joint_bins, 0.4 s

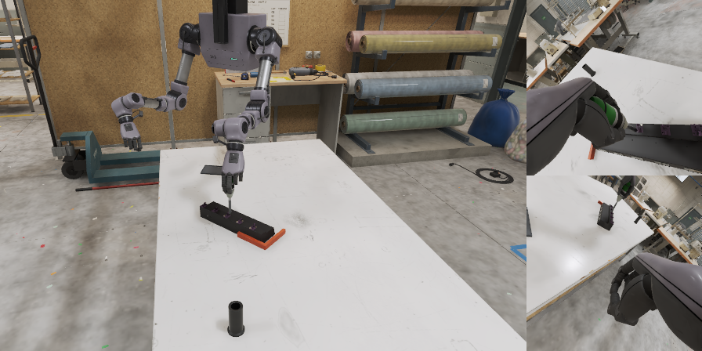R joints 13 8 95 40 -88 -55, 499 -230 143, -1 0 -100, 50 87 -1, 0, tips 16 41 108, 21 50 109, 5 44 70, -11 41 62, -27 38 56. L joints 31 9 68 -3 -69 20, 632 374 178, -7 -4 -100, -92 -38 8, 28, tips 14 -25 124, 22 -68 125, 5 -68 125, -12 -43 56, -28 -40 51. Torso joints 563. Base. Camera 1629 1040 831, -79 -42 -45, -47 88 2

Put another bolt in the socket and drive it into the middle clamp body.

128 128 128 128 128 128 1 128 128 128 128 128 128 128 128 128 128 128 128 128 128 128 127 127 128 127 129 128 33 128 128 128 128 128 128 128 128 128 128 128 128 128 128 128 128 128 128 128
